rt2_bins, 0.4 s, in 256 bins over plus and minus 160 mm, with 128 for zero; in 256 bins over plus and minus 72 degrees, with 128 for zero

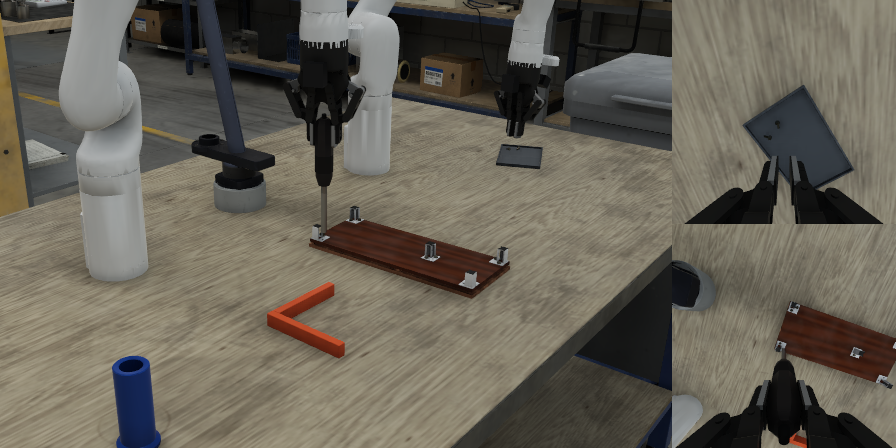R 256 -54 207, 0 1 -100, 93 36 0, 28. L 250 632 67, -1 -8 -100, 99 -16 0, 12. Camera 1074 -1027 571, -58 72 -38, 77 63 1

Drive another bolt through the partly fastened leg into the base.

0 128 128 128 128 128 128 255 126 150 111 134 127 143 220
